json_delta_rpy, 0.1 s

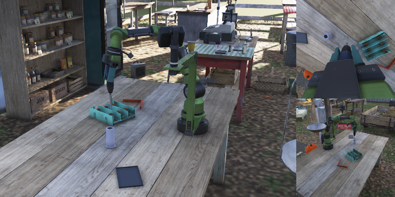R 389 215 301, 16 18 -97, 74 -68 -1, 37. Camera -346 1702 771, 32 -89 -33, -94 -34 1

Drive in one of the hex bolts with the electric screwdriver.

{"arm": {"position": {"x": 8.6, "y": -20.8, "z": -4.9}, "rotation": {"roll": 0.4, "pitch": -0.1, "yaw": 2.4}, "grip": 0.29}}
